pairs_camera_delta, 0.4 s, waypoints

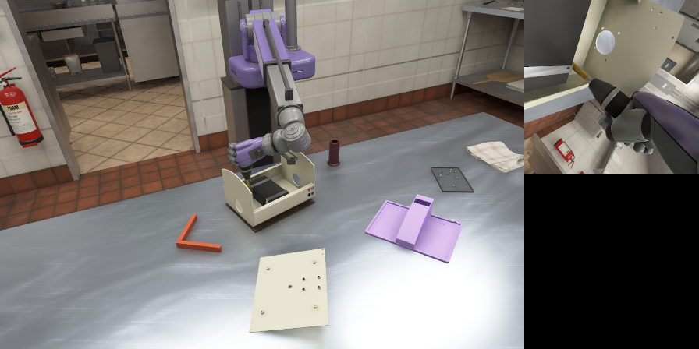R -94 -66 1139, -61 -20 77, -69 61 -39, 0, tips 37 65 102, 19 31 75, 5 29 74, -8 26 68, -19 29 64. Base. Camera 711, -6 -84 -53

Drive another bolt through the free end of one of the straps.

rotation rx=+0.7 ry=-0.3 rz=+0.4 thumb thumb_x=-3 thumb_y=+10 thumb_z=-7 index index_x=+1 index_y=+0 index_z=-23 middle middle_x=+1 middle_y=+1 middle_z=-2 ring ring_x=+1 ring_y=+3 ring_z=-15 little little_x=+2 little_y=+0 little_z=-1 | base forward=+1 left=+0 turn_left=+0.0
